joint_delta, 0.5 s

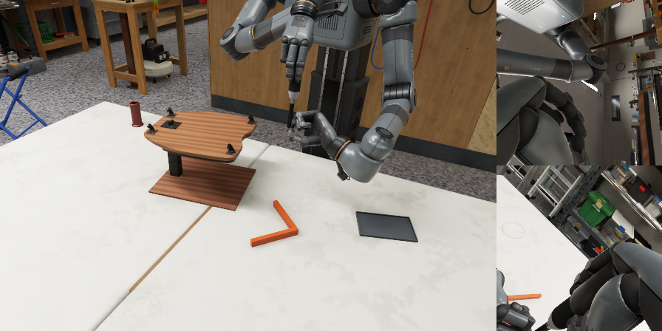R joints 55 3 -55 108 14 -101 56, 478 173 1137, 12 1 -99, 92 38 12, 20, tips 12 29 123, 25 66 124, 6 64 124, -14 43 56. L joints 6 19 12 86 125 -100 -140, 488 166 990, 50 -86 -9, 69 45 -57, 0, tips 17 -40 108, 24 -51 109, 6 -44 67, -13 -42 59. Torso joints 741. Base. Camera 1198 638 1406, -64 -55 -54, -66 75 2

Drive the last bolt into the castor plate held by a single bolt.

R473471518493465493465485t508535485i499487496m500482491r500500500 L502498498491496497493500t501498499i500502498m500500500r500500501 B500500500
